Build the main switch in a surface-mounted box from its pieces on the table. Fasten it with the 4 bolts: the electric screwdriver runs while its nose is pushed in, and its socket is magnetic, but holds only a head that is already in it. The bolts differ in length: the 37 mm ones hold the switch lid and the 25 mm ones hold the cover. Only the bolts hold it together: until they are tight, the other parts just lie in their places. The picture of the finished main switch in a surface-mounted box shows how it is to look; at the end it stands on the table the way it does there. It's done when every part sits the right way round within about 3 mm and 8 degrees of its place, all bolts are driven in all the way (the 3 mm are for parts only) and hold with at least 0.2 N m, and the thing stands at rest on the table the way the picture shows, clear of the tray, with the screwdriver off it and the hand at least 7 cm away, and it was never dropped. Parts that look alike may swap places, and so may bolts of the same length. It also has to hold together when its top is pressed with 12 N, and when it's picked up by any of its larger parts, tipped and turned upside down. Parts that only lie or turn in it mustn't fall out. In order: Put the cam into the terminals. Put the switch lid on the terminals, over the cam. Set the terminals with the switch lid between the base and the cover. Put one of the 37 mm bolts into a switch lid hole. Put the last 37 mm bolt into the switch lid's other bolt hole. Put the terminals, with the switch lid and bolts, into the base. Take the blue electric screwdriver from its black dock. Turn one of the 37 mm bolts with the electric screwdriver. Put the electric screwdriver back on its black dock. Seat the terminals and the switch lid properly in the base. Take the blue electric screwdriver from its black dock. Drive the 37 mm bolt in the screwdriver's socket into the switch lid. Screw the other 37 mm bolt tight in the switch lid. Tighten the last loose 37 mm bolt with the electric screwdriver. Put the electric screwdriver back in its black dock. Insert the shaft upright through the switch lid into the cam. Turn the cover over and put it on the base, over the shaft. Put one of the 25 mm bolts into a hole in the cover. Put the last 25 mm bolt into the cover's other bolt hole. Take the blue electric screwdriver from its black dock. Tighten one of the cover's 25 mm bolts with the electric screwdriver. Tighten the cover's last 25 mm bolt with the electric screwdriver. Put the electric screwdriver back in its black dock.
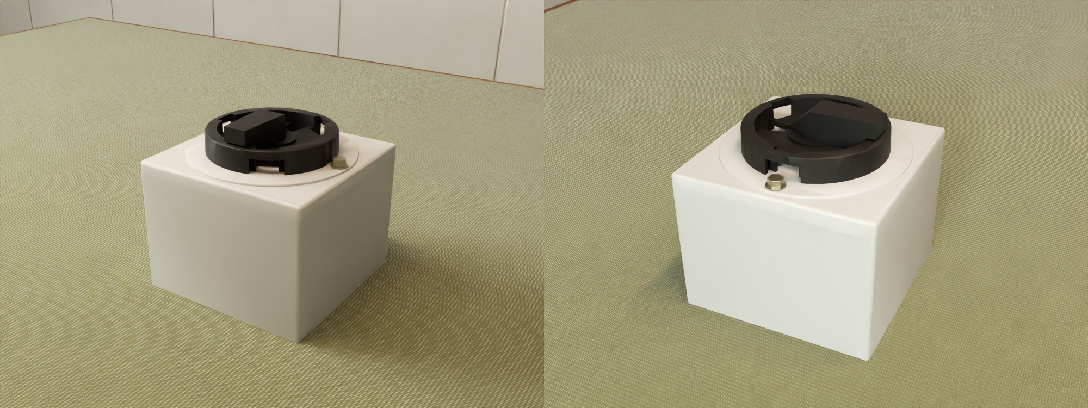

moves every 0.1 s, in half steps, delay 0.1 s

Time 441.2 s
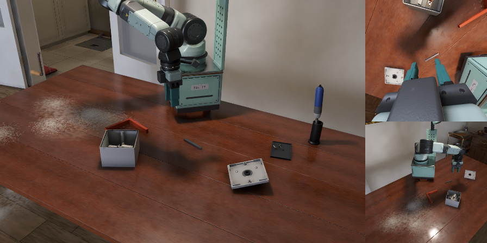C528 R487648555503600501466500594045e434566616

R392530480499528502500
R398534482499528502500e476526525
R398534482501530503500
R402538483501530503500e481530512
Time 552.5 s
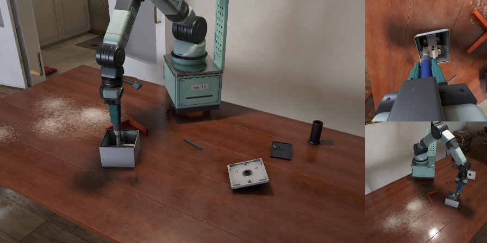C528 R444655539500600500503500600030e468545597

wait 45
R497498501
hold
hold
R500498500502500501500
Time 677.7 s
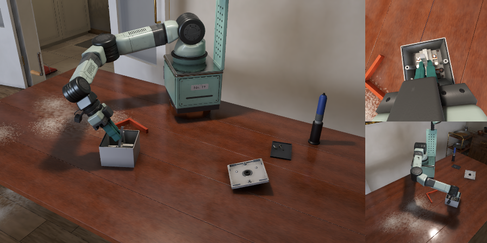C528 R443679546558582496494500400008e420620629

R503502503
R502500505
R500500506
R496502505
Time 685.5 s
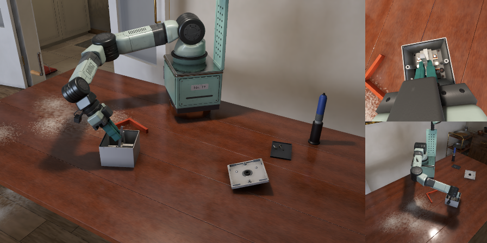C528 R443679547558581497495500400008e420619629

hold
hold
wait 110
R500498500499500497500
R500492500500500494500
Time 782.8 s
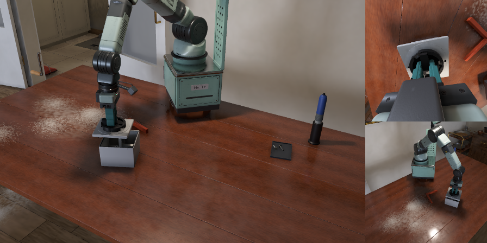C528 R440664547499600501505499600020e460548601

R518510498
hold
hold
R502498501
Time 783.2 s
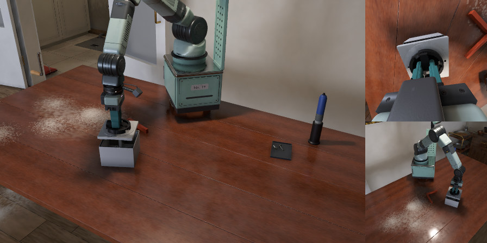C528 R442665546500600501505499600020e461548600

hold
hold
R500502500
R500506500
R500508500
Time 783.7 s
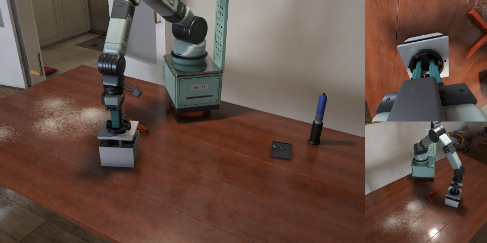C528 R442666546500600501505499600020e461548600

R500508500
R500510500
R500498500
hold
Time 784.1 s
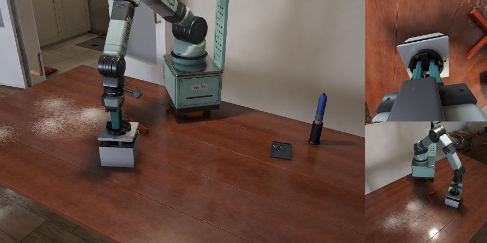C528 R443667546500600501505499600019e460549599

hold
hold
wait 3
R497500501
R497500501501498498500
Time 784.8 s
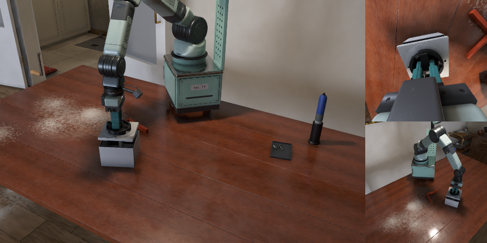C528 R442667546500600501505499600020e460549599

R497502501501496498500
hold
R501502498
R503502497500506500500
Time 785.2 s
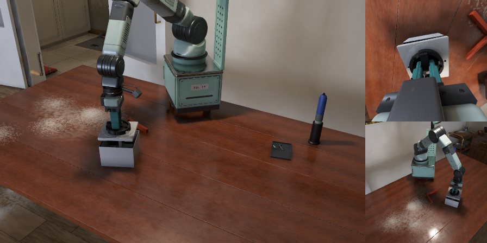C528 R442667546501600501503499600020e460549600

R504500499500510500500
R503500503
R502502505499500502500
R498502506500492500500
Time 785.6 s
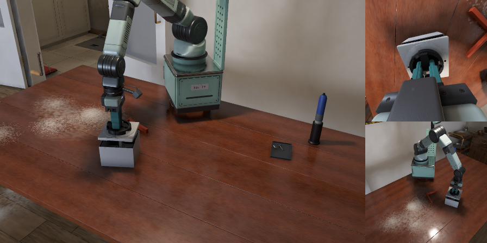C528 R443667547500600501507499600020e461549599

R497500503500490500500
R496502501
R496502499500500500500
R497502497500506500500
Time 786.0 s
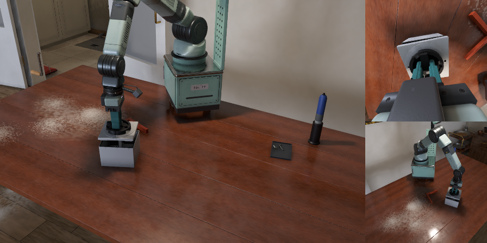C528 R442667547500600501503499600019e460549600

R499500496500508500500
hold
R503502499
R502502501500498500500
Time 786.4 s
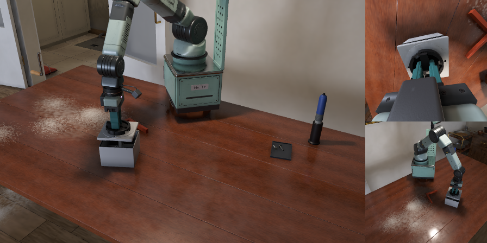C528 R442667546500600501506499600019e460549599

hold
R499500502500498500500
hold
hold
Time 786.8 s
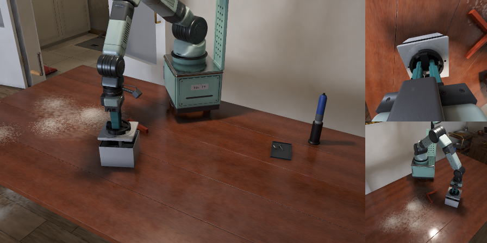C528 R442667547500600501505499600019e460549599

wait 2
R501504498
R501508498
R500498500
hold
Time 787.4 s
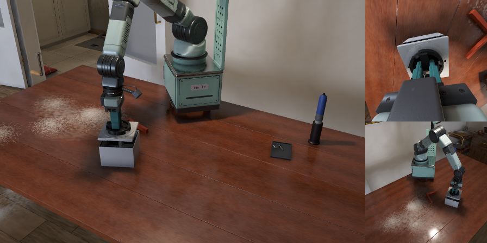C528 R442667546501600501505499600019e460549599

hold
hold
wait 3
R500500500
R498500499499498502500
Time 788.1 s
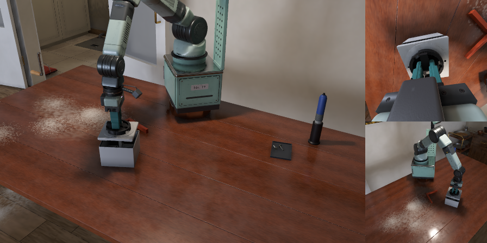C528 R442667547500600501505499600020e460549599

R499502497499496502500
R499502496
R501502496
R505502498500504500500
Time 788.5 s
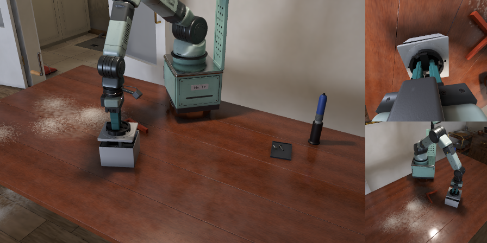C528 R442667546500600501503499600019e460549599

R508502501500508500500
R507502505
R502500507
R497502508500494500500
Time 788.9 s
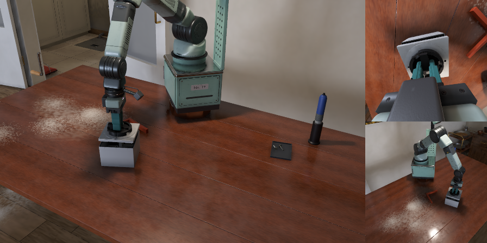C528 R443668546500600501507499600019e461549598

R493502506500490500500
R493502502
R492502497500500500500
R496502494500506500500
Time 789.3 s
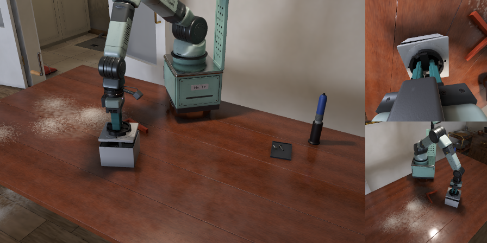C528 R442669547500600501503499600019e460550599

R499502496500508500500
R502502494
R503502497
R504500501500498500500
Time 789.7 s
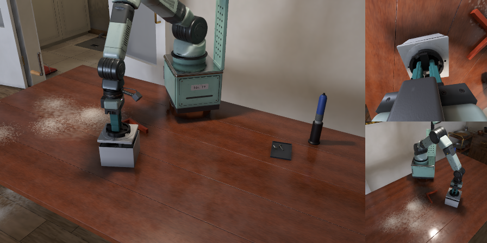C528 R442669546500600501506499600019e460550598

R503500503
R501500503500498500500
R500500500
hold
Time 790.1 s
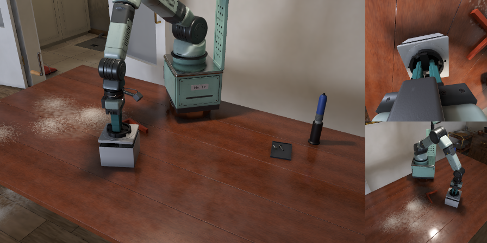C528 R442669547499600501505499600019e460550598

hold
Re535494481
R500500500
R501502498
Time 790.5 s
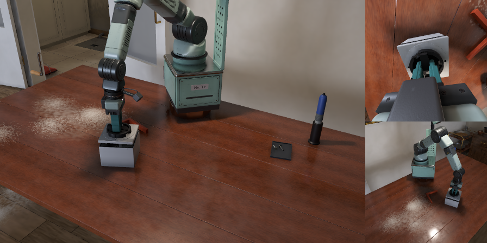C528 R443669546500600501505499600019e465550595

R499508502500500500500
R500510500
R500510500
R500508500
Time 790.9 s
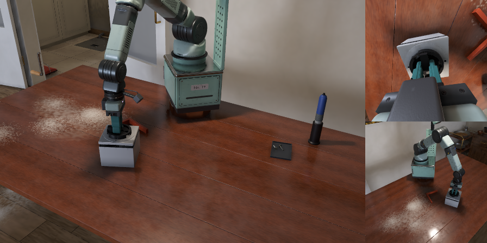C528 R442671546500600501505499600019e464550595

R500508500
R500510500
R500510500
R500508500
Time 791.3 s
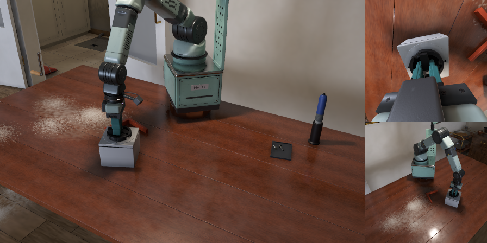C528 R442673546500600501505499600020e464552594

R500498500
hold
hold
R500500500
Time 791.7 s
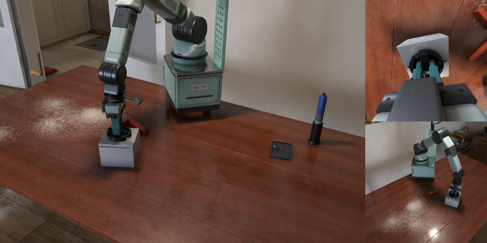C528 R442673546500600501505499600020e464552594

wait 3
R500498500500500500506
R497500501501498498500
R496500501501496498500
R496502499
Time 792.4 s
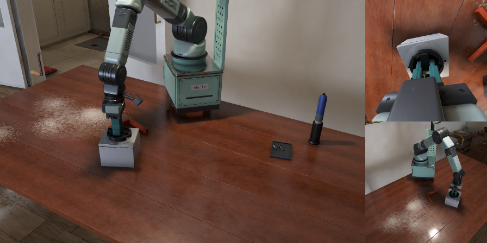C528 R442673547501600501504499600020e463552594

R499502496
R501502496499502502500
R503500497499510502500
R504500499498510499500
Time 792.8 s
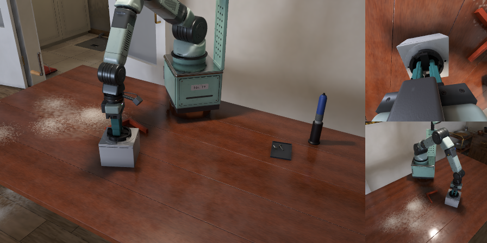C528 R442673546500600501505499600020e464552594

R504500501
R502502505500496500500
R500500506500488500500
R496500505501486498500
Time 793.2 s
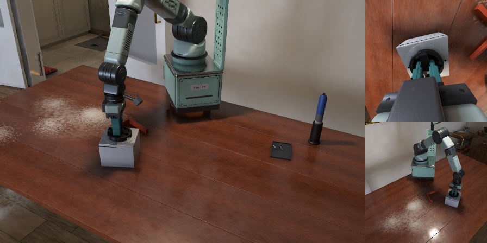C528 R443674547500600501506499600020e464552594

R495502502
R494502500502504501500
R492502497501514503500
R496502494499514502500
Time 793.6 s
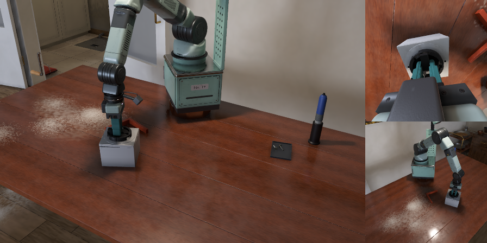C528 R442674547501600501504499600020e463552594

R498502493499506502500
R500500494499496502500
R503500497499488502500
R503500499
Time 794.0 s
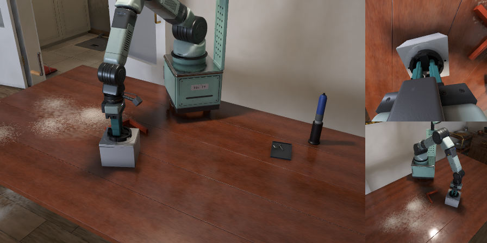C528 R442674546500600501506498600020e464552594

R501500503
R501500504501502498500
R499500504501508498500
R497502501500506500500
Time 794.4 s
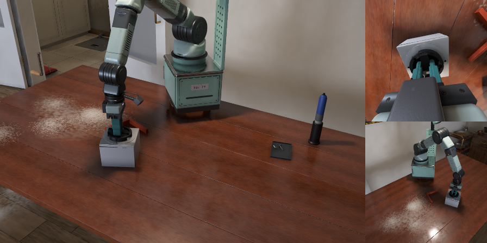C528 R443674547500600501504499600020e463552594

R498502499500500500500
hold
hold
hold
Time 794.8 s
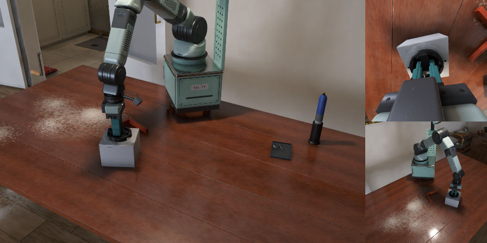C528 R442674547501600501505499600020e463552594

hold
Re533498480
R498502499500500500515
R498502499499500502508
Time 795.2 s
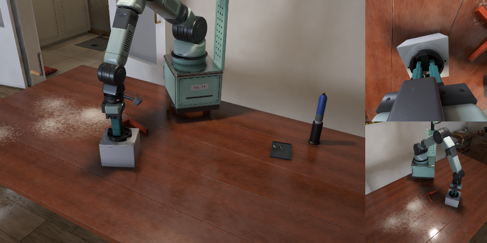C528 R442674547501600501505499600020e467552591

hold
hold
hold
hold
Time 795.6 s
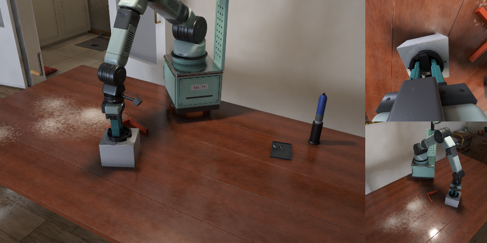C528 R442674547500600501505499600028e467552591

hold
hold
hold
hold
hold
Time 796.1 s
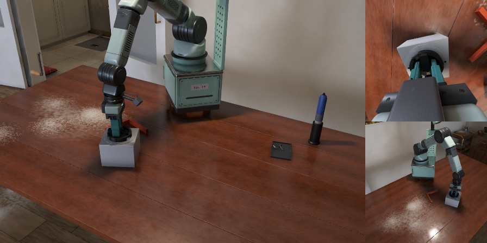C528 R442674547500600501505499600028e467552591

hold
hold
hold
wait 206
R503484499
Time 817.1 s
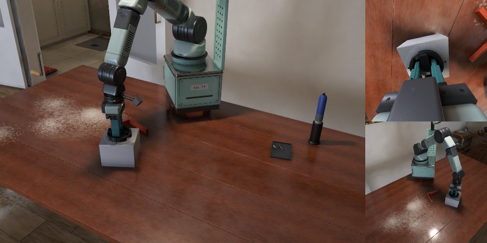C528 R442674547500600501505499600028e467552591

R503462499
R505454498502494501500
R513464498504486501500
R526482499507472505500
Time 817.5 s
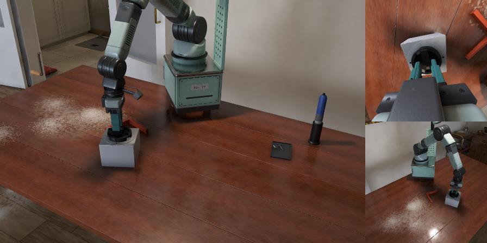C528 R443667546500600501502499600028e469548593

R539496497510458508510
R550504497514448509500
R557506495517440511500
R555506495517438513500
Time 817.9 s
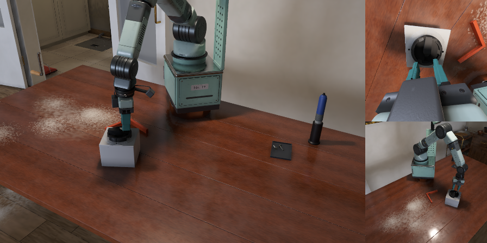C528 R453666546491599509466488593038e478547590

R555506495517436513500
R556506493515434512500
R556506493517434511500
R554506492517436511500
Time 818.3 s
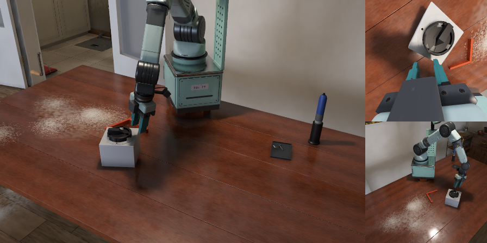C528 R465667544477596513429474566038e489547586

R553506490515438512500
R557506489515436512500
R557504491515436512500
R557502491515436512500
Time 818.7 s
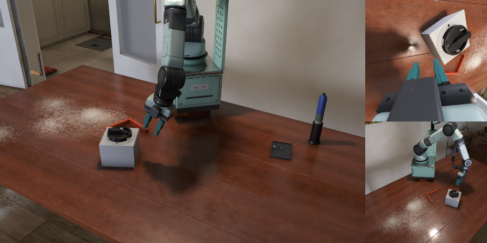C528 R476669542464593510411462524038e500548583

R556502486514436514500
R561504486516436514500
R560504488516436514500
R562504489514436514500
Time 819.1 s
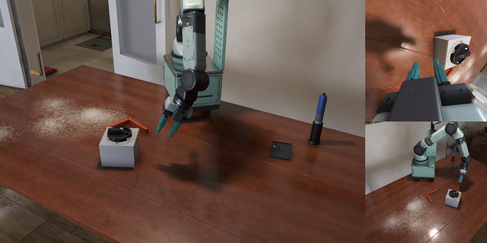C528 R488669539452588501415453477038e512549582

R562504487514438514500
R569506487514436514500
R572506490515436516500
R573506493513436516500
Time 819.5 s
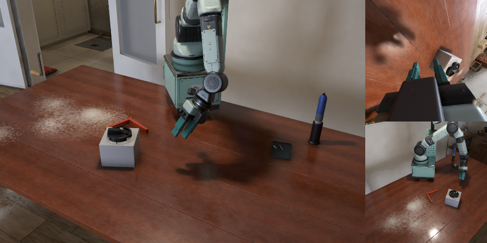C528 R500670537447584488435451442038e520550583

R576506491513436516500
R581506494513436517500
R582508498513436517500
R580508502511438517500
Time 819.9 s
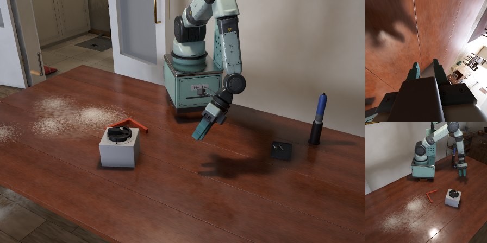C528 R518672535447579469481453414038e534552585

R586508504511436517500
R589510507510436519500
R588512511510438519500e538512512
R592512517510436521500e528514506
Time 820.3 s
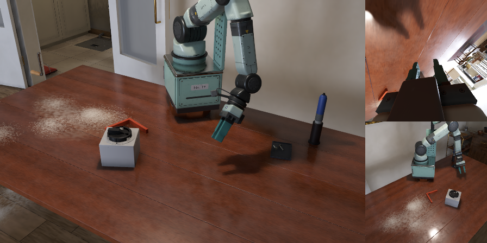C528 R537674536455575452527461412038e544554588

R594514522510436521500e513516494
R593514526508438520500e508518490
R592516529506438519500e508522490
R593518536506436519500e510524489
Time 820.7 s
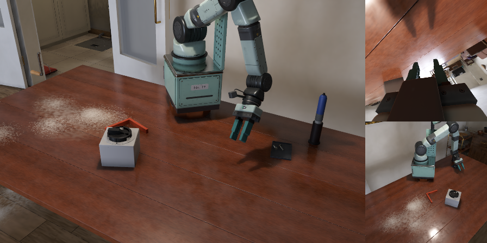C528 R556677542469573439569473433038e546558586

R594520541506436519500e506530483
R593520549504436518500e510534484
R594522558503436520500e511540483
R592522563503436520500e513542483
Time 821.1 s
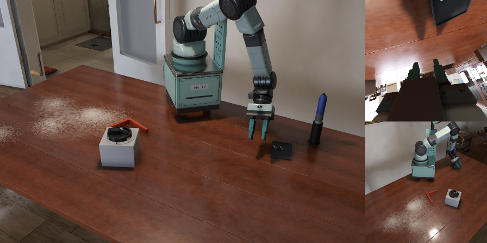C528 R576681552489572432595488472038e549565583

R586524561502438518500e513544483
R575522557501446515500e510544484
R556518544500460511500e506538485
R535512528502474507500e502526490
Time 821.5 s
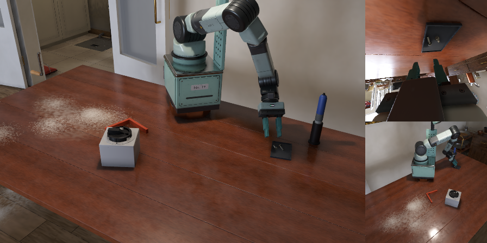C528 R592685563507573432600499509038e551573580

R515506512
hold
R500500500
hold
hold
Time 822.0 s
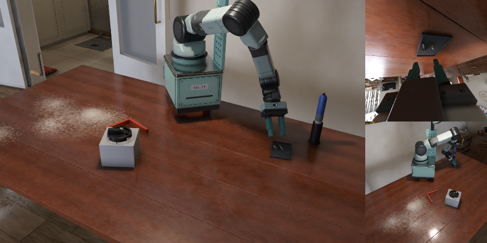C528 R594686565509574433599500514038e551575580

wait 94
R501504498500500500476
R501518492
R501532485
R501540481
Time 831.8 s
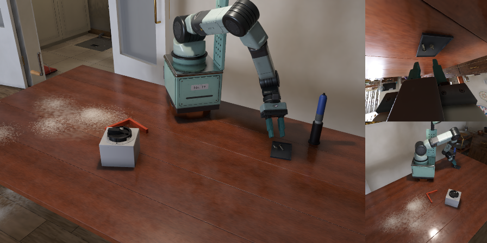C528 R594688564509574433599500514020e551578579

R501540481
R501530485
R501518492
R499512496
